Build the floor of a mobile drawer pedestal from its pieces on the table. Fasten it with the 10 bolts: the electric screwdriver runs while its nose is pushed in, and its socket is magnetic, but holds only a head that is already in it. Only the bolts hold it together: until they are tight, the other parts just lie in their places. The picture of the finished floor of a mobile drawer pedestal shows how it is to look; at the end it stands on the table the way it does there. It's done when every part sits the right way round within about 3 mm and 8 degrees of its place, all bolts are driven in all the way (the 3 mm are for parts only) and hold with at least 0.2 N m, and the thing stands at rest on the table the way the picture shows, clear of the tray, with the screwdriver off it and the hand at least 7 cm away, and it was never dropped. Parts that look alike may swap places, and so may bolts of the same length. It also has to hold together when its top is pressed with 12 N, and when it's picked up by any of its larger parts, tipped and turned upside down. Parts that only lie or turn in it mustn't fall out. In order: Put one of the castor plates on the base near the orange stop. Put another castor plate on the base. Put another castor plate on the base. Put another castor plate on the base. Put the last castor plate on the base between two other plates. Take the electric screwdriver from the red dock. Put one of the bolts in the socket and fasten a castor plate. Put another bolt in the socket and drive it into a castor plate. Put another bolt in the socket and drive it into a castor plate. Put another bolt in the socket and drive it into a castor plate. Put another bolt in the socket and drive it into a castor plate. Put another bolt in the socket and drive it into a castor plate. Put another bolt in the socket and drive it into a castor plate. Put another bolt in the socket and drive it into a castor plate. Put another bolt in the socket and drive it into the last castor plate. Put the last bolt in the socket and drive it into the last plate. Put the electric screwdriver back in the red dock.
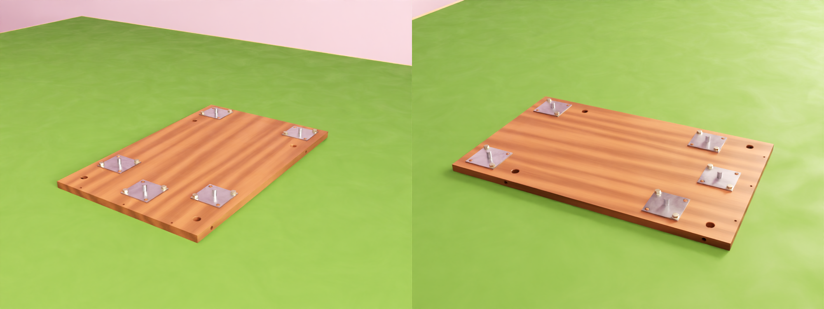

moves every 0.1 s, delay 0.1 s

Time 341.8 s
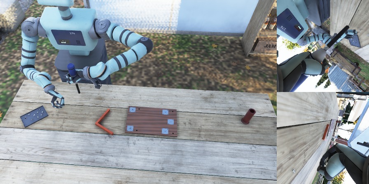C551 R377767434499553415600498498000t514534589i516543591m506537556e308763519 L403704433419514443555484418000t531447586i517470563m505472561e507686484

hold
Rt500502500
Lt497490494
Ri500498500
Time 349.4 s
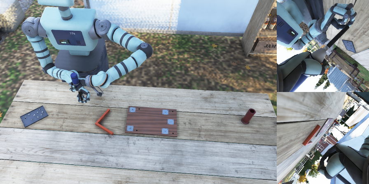C551 R412760438499519402600498499000t514534591i516542591m506537558e338768526 L403721433419515443555483418000t531446586i517470563m505472561e507694483

L499498502
hold
hold
hold
hold
hold
Li500494479
hold
hold
Lm500491484
hold
hold
hold
Li501494479
hold
hold
hold
hold
hold
hold
hold
hold
hold
hold
hold
hold
Lt497490494
hold
hold
hold
hold
hold
hold
hold
hold
hold
Lt498490493
hold
hold
hold
Lt498490494
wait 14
Lm500491485
hold
hold
hold
hold
hold
hold
hold
hold
hold
hold
hold
hold
hold
Lm501491485
hold
hold
hold
hold
hold
hold
Lt498490493
hold
Lm500491484
hold
hold
hold
hold
hold
Li500494479
hold
hold
hold
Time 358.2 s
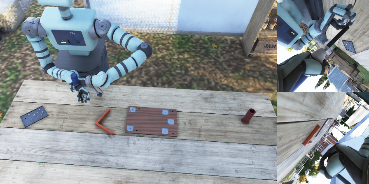C551 R412760438499519402600498499000t514534591i516542591m506537558e338768526 L403721433419515443555483418000t531446586i516470563m505472561e507694483

R497499502
R491502505t501499500i500501500m500500501
R484506508t500495500i499506500m500500502
R475509511503500500500t500493500i499509500m499501503
R470510510507501500500m499500502 Li501494479
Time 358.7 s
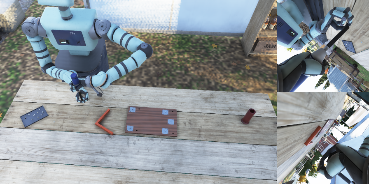C551 R408761440499520402600498499000t515533591i516544591m506537559e335769528 L403721433419515443555483418000t531446586i516470563m505472561e507694483

R472508504515501499500m500500502
R477505497523501498500e478492474
R482502492528502498500t500499500m500500501e481486457
R485499490531504498500e487482451
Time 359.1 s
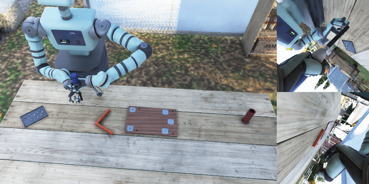C551 R396767442499546411600497497004t514528591i515551592m505537562e322767520 L403721433419515443555483418000t531446586i517470563m505472561e507694483

R488498490532508497500e493480452
R488497490531512496500e500481460
R488497490528516494500e504483469
R489498491525520493500e503484474
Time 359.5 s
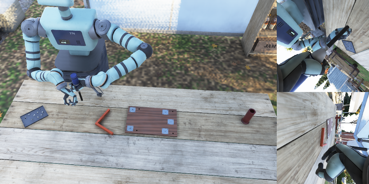C551 R391768439494578438599495484005t514527591i515552592m505537562e320761506 L403721433419515443555483418000t531446586i517470563m505472561e507694483

R489499491519523494500e503487480 Lm500491485
R488500490513527495500e503490485
R487501490508530496500e506496492
R485501490503532498500e505496493
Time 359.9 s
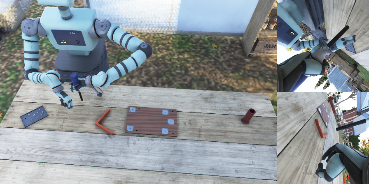C551 R387768437486594468586496449005t514527591i515552592m505537562e321755498 L403721433419515443555483418000t531446586i517470563m505472561e507694483

R486501490500533500500e503491488
R486501491500533500500e503489486
R486501490500532498500e505488485
R485501489501531496500e505490488
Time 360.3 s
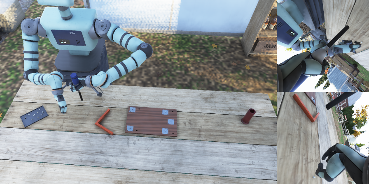C551 R381770433474595481551497414005t514527591i515552592m505537562e323752493 L403721433419515443555483418000t531446586i517470563m505472561e507694483

R481503490502528491500
R478507491502523486500
R473513491502515483500
R470516492501507483500
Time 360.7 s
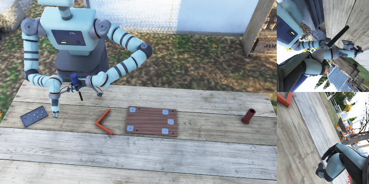C551 R375772428482598494510496401005t514527591i515552592m505537562e324752493 L403721433419515443555483418000t531446586i517470563m505472561e507694483

R477515494500503487500
R487511497500501492500
R494505499
hold
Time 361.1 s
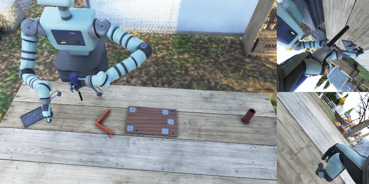C551 R366779425502600496502496400005t514527591i515552592m505537562e314753497 L403721433419515443555483418000t531446586i517470563m505472561e507694483

hold
Lm500491484
hold
hold
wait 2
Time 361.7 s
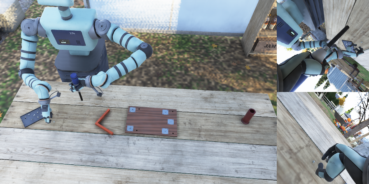C551 R366780425502600496502496400005t514527591i515552592m505537562e313753498 L403721433419515443555483418000t531446586i517470563m504472561e507694483

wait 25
Li500494479
hold
hold
hold
hold
hold
hold
Li501494479m501491485
hold
hold
hold
hold
hold
R500499501
R502502501
R504506502
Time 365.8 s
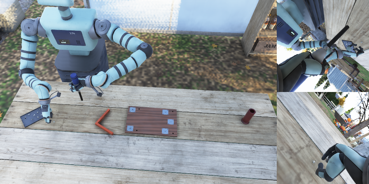C551 R366780425502600496502496400005t514527591i515552592m505537562e313753498 L403721433419515443555483418000t531446586i517470563m505472561e507694483

R505508502 Lm500491484
R505508501
R502507501
R500505501
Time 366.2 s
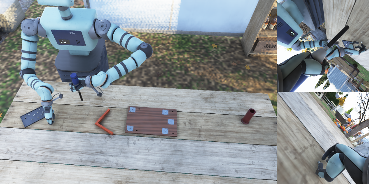C551 R368784425502600496502496400005t514527591i515552592m505537562e315754498 L403721433419515443555483418000t531446586i517470563m505472561e507694483

R500503501
R500501501
Lt497490494
R499499501
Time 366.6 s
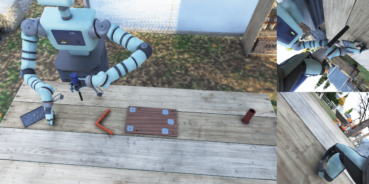C551 R369786425502600496502496400005t514527591i515552592m505537562e315755498 L403721433419515443555483418000t530446586i517470563m505472561e507694483

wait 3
Rt500505500i500495500
hold
Rt500505500
Rt500503500i500495500 Lm500491485
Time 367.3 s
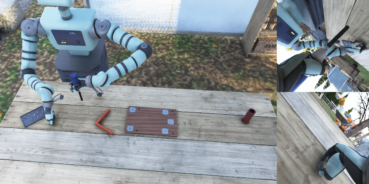C551 R369786425502600496502496400000t514531591i515548592m505537562e315755499 L403721433419515443555483418000t530446586i517470563m505472561e507694483

Rt500503500i501495500
Rt500503500
Rt500500499i500499499
Rm500500498 Lt498490493
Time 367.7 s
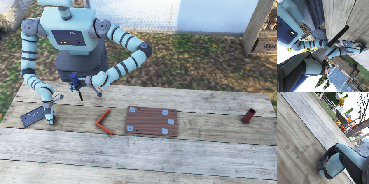C551 R369786425502600496502496400000t514533591i516545593m505537562e315755498 L403721433419515443555483418000t530446586i517470563m505472561e507694483

hold
Rt501503499i501498499m500500497
Rt501503499 Lt498490494
hold
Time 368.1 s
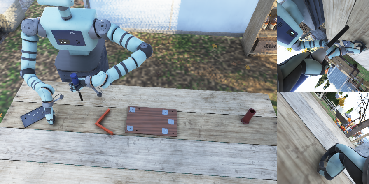C551 R369786425502600496502496400000t514532590i516545592m505537560e315755499 L403721433419515443555483418000t530446586i517470563m505472561e507694483

R499498501500500497500i500497499m500500499
R499498502500500494500m500500499
R498498502500499491500
R497499501500499487500m500500499
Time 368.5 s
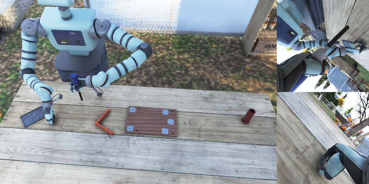C551 R369786425508600496502496400000t515533590i516544592m505537558e314755499 L403721433419515443555483418000t531447587i517470563m505472561e507694483

R497499501501500483500
R497498501501500482500
R497499501501500482500
R498499501501500482500
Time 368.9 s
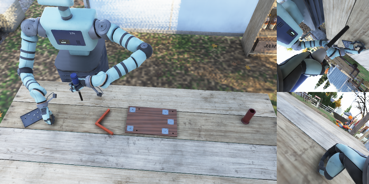C551 R369785425536593498502497400000t515533590i516544592m505537558e307756504 L403721433419515443555483418000t531447587i517470563m505472561e507694483

R497499501500500482500
R497499501500500482500
R497500501501500481500
R497500501501500481500
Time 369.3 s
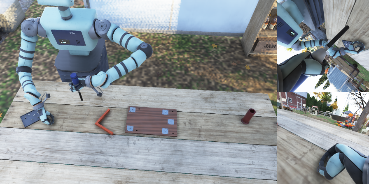C551 R369785425557582498501497400000t515533590i516544592m505537558e304757508 L403721433419515443555483418000t531447587i517470563m505472561e507694483

R498500501500501483500
R498500501500501484500
R499500501500500487500 Lm500491484
R499499501500500491500
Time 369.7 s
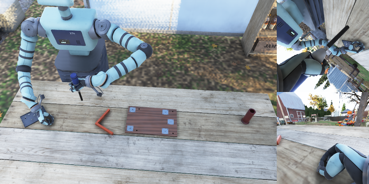C551 R368784425577563498500498400000t515533590i516544592m505537558e302758512 L403721433419515443555483418000t531447587i517470563m505472561e507694483

R499499501500500495500
R500499501
hold
hold
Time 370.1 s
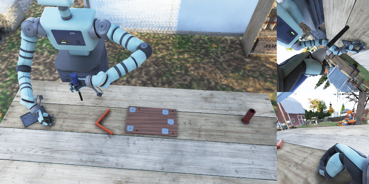C551 R368784425580560498500498400000t515533590i516544592m505537558e302758513 L403721433419515443555483418000t531447587i517470563m504472561e507694483

hold
Ri500498499
Rt500501500i500499500
Rt500499500i500501500
Rt500498500i500502500
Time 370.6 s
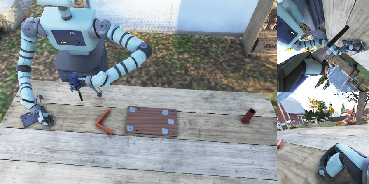C551 R368784425580560498500498400000t515533590i516544592m505537558e302758513 L403721433419515443555483418000t531447587i517470563m504472561e507694483

Rt500497500i500502500
Rt500497500i500503500
Rt500496500i499506500m500500501
Rm500500502
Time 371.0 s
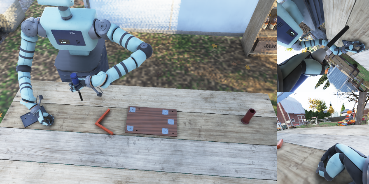C551 R368784425580560498500498400000t515529591i516547592m505537558e302758513 L403721433419515443555483418000t531447587i517470563m504472561e507694483

hold
Ri500501499m500500502
Rm500500502
Li500494479
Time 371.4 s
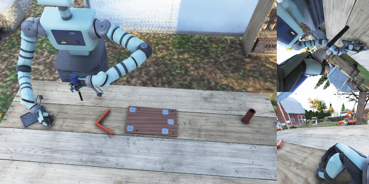C551 R368784425580560498500498400005t515527590i515552592m505537560e302758513 L403721433419515443555483418000t531447587i517470563m504472561e507694483

Rm500500502
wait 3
R499496501
R499493501
R500491501500500504500 Li501494479
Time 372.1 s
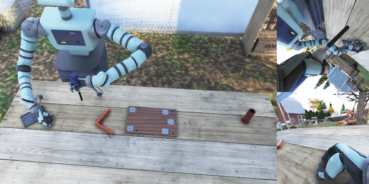C551 R368784425580560498500498400005t515527590i515552591m505537562e301758513 L403721433419515443555483418000t530447587i516470563m504472561e507694483

R499488502500500509500
R498488502499500516500
R498491502499499524500
R498493501499500530500
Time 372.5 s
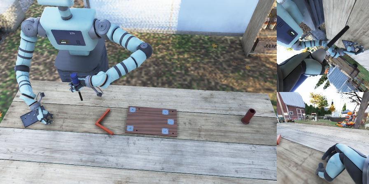C551 R368781426567574498500497400005t515527590i515552591m505537562e300756511 L403721433419515443555483418000t530447587i517470563m504472561e507694483

R497494500499500532500
R497494501499500532500
R497494501498500531500 Lm501491485
R498495501499500526500
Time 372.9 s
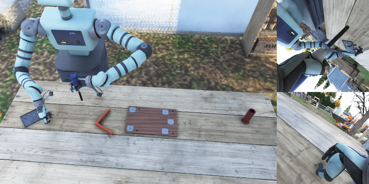C551 R365780425526597497501496400005t515527590i515552591m505537562e303753502 L403721433419515443555483418000t530447587i517470563m504472561e507694483

R499496502500500518500
R500497502500499510500
Lt498490493
R500499502500500501500
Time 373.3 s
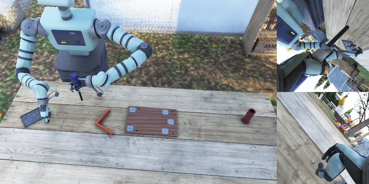C551 R364780425503600496503496400005t515527590i515552591m505537562e307751497 L403721433419515443555483418000t531447587i517470563m505472561e507694483

hold
hold
R499498501
hold
Lm500491484
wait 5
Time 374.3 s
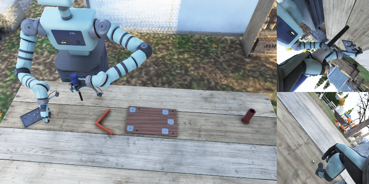C551 R364780426502600496502496400005t515527590i515552591m505537562e308751497 L403721433419515443555483418000t530446586i517470563m504472561e507694483

hold
hold
hold
hold
hold
hold
hold
Lm500491485
hold
hold
hold
hold
hold
hold
hold
hold
hold
hold
hold
hold
hold
hold
hold
hold
hold
hold
hold
hold
hold
hold
Lm500491484
hold
hold
hold
hold
hold
hold
hold
hold
hold
hold
hold
hold
hold
hold
hold
hold
Lt497490494
hold
hold
hold
hold
hold
hold
hold
hold
hold
hold
hold
hold
Lt498490493
hold
hold
hold
Lt498490494
hold
hold
hold
hold
hold
hold
hold
Lm501491485
hold
hold
hold
hold
hold
hold
hold
hold
Lm500491484
hold
hold
hold
hold
Li500494479
hold
hold
hold
hold
hold
Lm500491485
hold
Li501494479
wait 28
Lm500491484
hold
hold
hold
hold
hold
hold
hold
hold
hold
hold
hold
hold
hold
hold
hold
hold
hold
hold
hold
hold
hold
hold
hold
hold
Lm501491485
hold
hold
hold
hold
hold
hold
hold
hold
Lm500491484
hold
hold
hold
hold
hold
hold
hold
hold
hold
hold
hold
hold
hold
hold
hold
hold
Lm500491485
hold
hold
hold
hold
hold
R501499501500499500500
R504500500500496500500
R505501499500490500500
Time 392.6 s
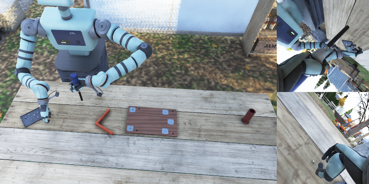C551 R364780426502600496503496400005t515527590i515552591m505537562e308751496 L403721433419515443555483418000t531447587i517470563m505472561e507694483

R505501498500482500500
R503501499500476499500
R502500500500471499500
R501498501500469499500
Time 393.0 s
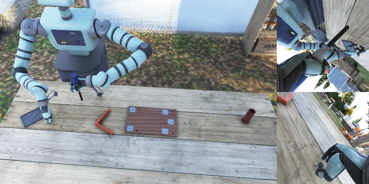C551 R365781425503600497528496404005t515527590i515552591m505537562e304747495 L403721433419515443555483418000t531447587i517470563m505472561e507694483

R500498500500468499500
R500498500500468499500
R500498501500468499500
R500498501500468500500
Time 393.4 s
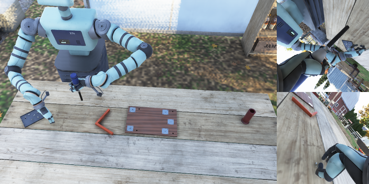C551 R365781425504600498570496428005t515527590i515552591m505537562e298741491 L403721433419515443555483418000t531447587i517470563m505472561e507694483

R500497501500468500500
R501497501501468499500
R502498500501468499500 Lm500491484
R501498500500469500500
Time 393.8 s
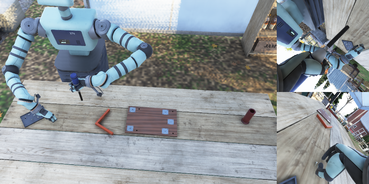C551 R364781424504600501597496476005t515527590i515552591m505537562e302735484 L403721433419515443555483418000t531447587i517470563m505472561e507694483

R501499501499469500500
R501499501500468500500
R500499501500468500500
R500498501500470500500
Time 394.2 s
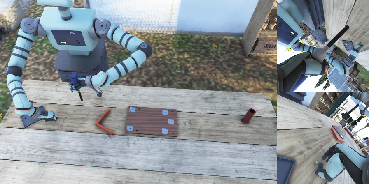C551 R363782422504600503598496519005t515527590i515552591m505537562e310731478 L403721433419515443555483418000t531447587i517470563m504472561e507694483

R501498501500471501500
R501499501500475501500
R500499501500483501500
R500498502499491501500
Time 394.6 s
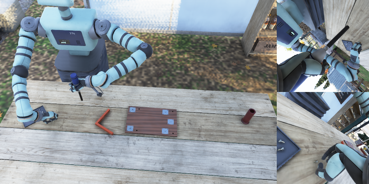C551 R364782421503600504581495559005t515527590i515552591m505537562e324725472 L403721433419515443555483418000t531447587i517470563m504472561e507694483

R499498503499496501500
hold
R499498502
hold
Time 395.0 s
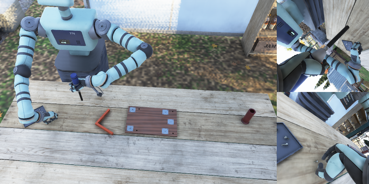C551 R364782421502600504575496566005t515527590i515552591m505537562e328723471 L403721433419515443555483418000t531447587i517470563m504472561e507694483

hold
hold
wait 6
Rt500499500i500501500
R498499503i500502500
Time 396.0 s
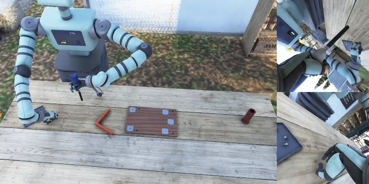C551 R364782420501600504576496565005t515527590i515552591m505537562e328723471 L403721433419515443555483418000t531447587i517470563m504472561e507694483

R496502505500499500500
R495505505500498500500t500499500
R496506505500498500500
R497505504 Li500494479
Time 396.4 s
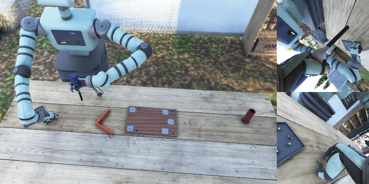C551 R363784421501600504574496567007t515526590i515554591m505537562e328724471 L403721433419515443555483418000t531447587i517470563m504472561e507694483

R498505503
R499504503
R500502503
hold
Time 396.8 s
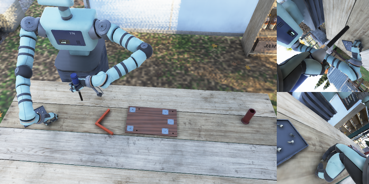C551 R362787422501600504574496567007t514526590i515553591m505537562e329724471 L403721433419515443555483418000t531447587i516470563m504472561e507694483

Ri499500501
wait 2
Li501494479
Rt500503500i500498501
Rt500505500i500496501
Rt500504500
